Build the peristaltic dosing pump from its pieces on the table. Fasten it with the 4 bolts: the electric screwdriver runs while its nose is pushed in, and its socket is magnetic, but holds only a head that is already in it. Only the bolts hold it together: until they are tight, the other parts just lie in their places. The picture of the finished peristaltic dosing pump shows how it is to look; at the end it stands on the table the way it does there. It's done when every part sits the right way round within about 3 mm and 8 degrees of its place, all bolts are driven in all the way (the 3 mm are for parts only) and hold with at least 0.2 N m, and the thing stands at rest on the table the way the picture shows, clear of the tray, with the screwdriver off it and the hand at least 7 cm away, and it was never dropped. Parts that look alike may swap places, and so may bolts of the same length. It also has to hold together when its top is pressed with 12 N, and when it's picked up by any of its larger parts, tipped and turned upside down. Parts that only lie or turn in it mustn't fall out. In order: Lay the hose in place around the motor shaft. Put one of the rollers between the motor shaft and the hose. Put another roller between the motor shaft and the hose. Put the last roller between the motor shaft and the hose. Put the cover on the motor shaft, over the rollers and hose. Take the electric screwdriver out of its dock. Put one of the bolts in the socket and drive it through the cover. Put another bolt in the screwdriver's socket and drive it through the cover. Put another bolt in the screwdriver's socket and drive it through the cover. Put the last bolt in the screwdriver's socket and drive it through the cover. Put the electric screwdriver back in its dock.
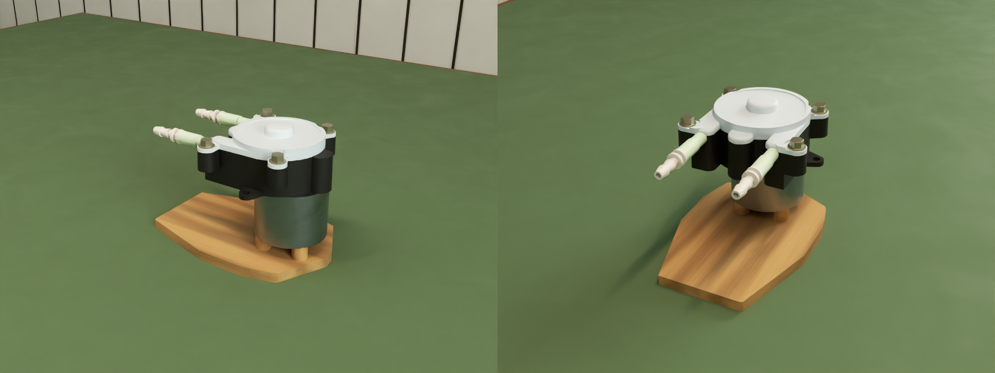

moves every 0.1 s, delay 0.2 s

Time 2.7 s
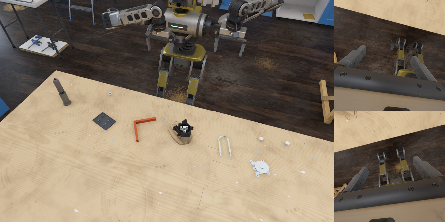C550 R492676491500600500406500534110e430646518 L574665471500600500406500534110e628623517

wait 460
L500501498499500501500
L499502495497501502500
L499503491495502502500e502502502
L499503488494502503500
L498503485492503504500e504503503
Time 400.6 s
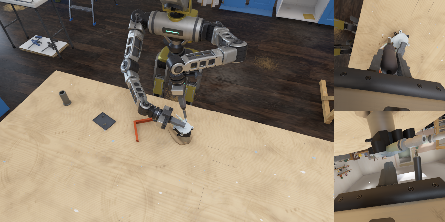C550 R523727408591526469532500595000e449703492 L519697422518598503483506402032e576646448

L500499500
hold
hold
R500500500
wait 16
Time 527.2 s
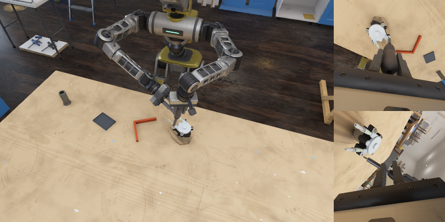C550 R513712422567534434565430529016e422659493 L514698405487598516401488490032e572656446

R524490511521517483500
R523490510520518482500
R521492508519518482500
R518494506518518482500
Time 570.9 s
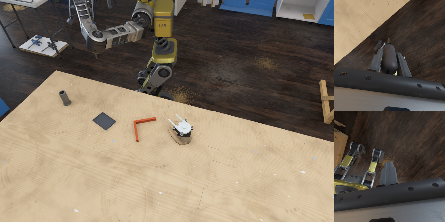C550 R399689645500600500457500590000e435647706 L387689538500600500465500594032e418651476

L472501458500496500500
L471499457499495500500
L471500458499495500500
L472501459500495500500e504500497
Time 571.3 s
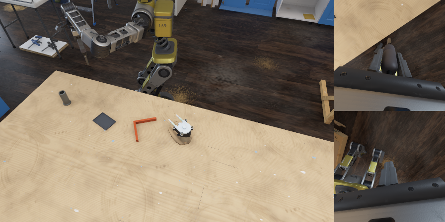C550 R399689645500600500457500590000e435647706 L374690519501600500458500591032e424655471

L472502459500495501500
L471502459500495501500
L470503460499496500500
L469501461499496500500
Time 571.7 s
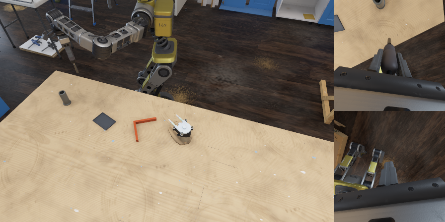C550 R399689645500600500457500590000e435646706 L364691504500600501452500588032e424655470

L471500461500495501500
L473500462500495501500
L476503465499496501500
L480506473499497500500
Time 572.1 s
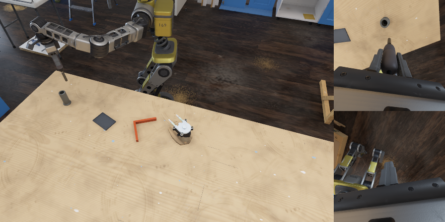C550 R399689645500600500457500590000e435646706 L350692484501600501445500584032e419655474

L489510487
L497511498
hold
hold
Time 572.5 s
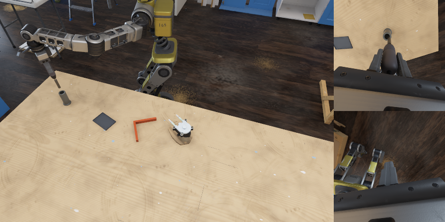C550 R399689645500600500457500590000e435646706 L345695477501600500443500582032e415655477

hold
L500499501
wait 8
L500500500
L500502499
L502505496
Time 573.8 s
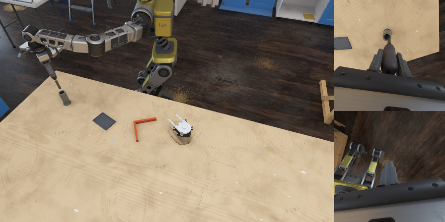C550 R399689645500600500457500590000e435646706 L345696477501600500443500582032e415656476

L503509494
L503514495
L503518496
L502523497
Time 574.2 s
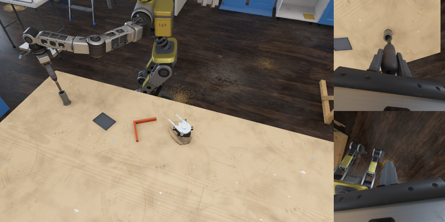C550 R399689645500600500457500590000e435646706 L345699476501600500443500582032e416657476

L502527498
L501528499
L500527500
L500524501
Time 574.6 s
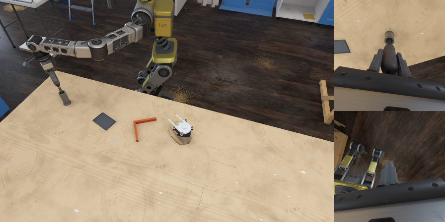C550 R399689645500600500457500590000e435646706 L346709475501600500443500582032e418661474

L500519501
L500513501
L500509501
L500505500
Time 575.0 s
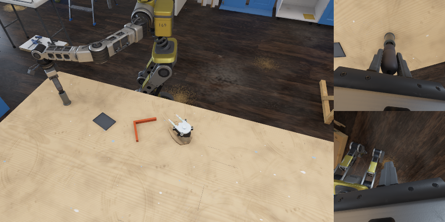C550 R399689645500600500457500590000e435646706 L346720475501600500443500582032e418665473

L500502500
hold
hold
L500499500
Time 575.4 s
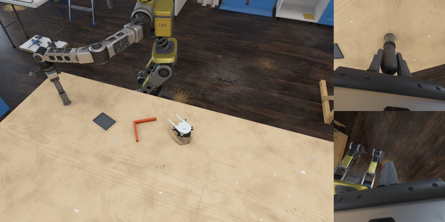C550 R399689645500600500457500590000e435646706 L346723475501600500443500582032e418666473

hold
hold
L500499500500500500526
L500500500
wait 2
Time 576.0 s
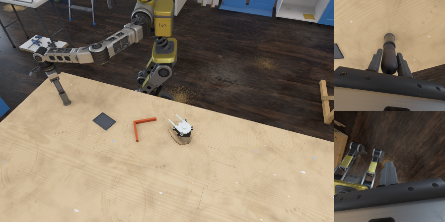C550 R399689645500600500457500590000e435646706 L346723475501600500443500582049e418666473

hold
L500499500
L500497500
L500491500e501493499
Re500502500 L501483499
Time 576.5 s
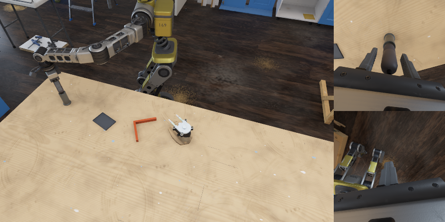C550 R399689645500600500457500590000e435646706 L346722475501600500443500582058e418666473

L501474499e501490500
L501467499500500500500
L500466500
L500473500
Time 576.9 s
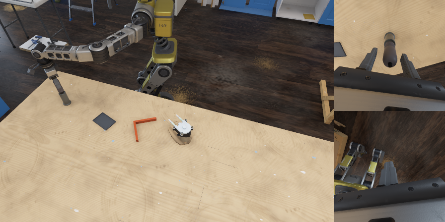C550 R399689645500600500457500590000e435646706 L346714475500600500443500582058e418661473

L499481500
L500490500
L500496500
hold
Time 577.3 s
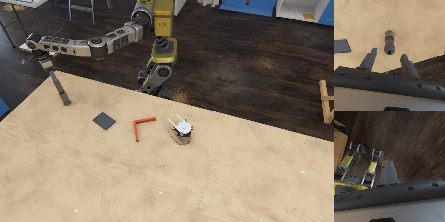C550 R399689645500600500457500590000e435646706 L346704475500600500443500582058e418659474

hold
hold
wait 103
R500500500500500500540
R500500500500500500540
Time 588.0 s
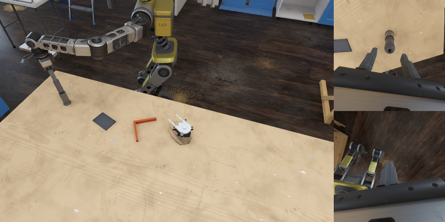C550 R399689645500600500457500590000e435646706 L346703475500600500443500582058e418658474

R500500500500500500538
hold
hold
hold
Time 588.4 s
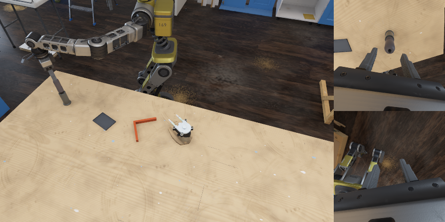C550 R399689645500600500457500590051e435646706 L346703475500600500443500582058e418658474

hold
hold
hold
hold
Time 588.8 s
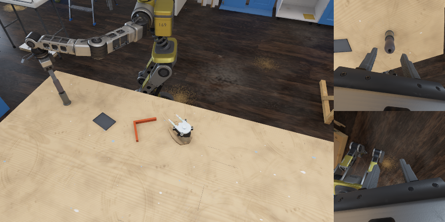C550 R399689645500600500457500590051e435646706 L346703475500600500443500582058e418658474

hold
hold
hold
hold
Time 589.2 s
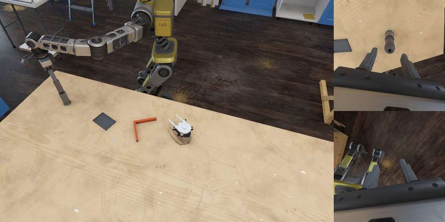C550 R399689645500600500457500590051e435646706 L346703475500600500443500582058e418658474

done
